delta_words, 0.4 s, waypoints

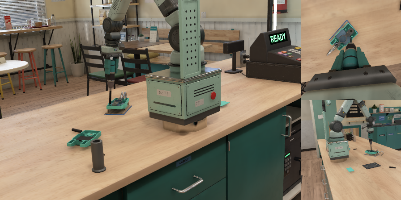R -209 345 1889, -11 99 0, -69 -8 -72, 36. Camera 552, -1 26 97, 100 5 0

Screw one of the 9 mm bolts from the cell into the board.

R left 7 down 1 away 1 tipnear 1 tipright 2 close 36
